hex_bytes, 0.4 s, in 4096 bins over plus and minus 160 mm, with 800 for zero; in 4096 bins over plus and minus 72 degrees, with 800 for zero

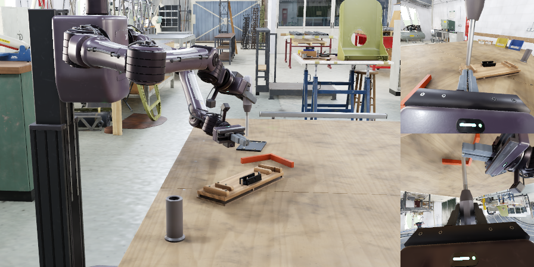R 161 267 1679, 63 53 57, -67 0 74, 29. L 150 415 1682, 50 10 -86, -86 0 -50, 2. Base. Camera 1265, 0 22 97, 100 0 0

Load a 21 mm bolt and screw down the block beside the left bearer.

8557FE8357FD80F806FFF800800800800800800FFF800800800
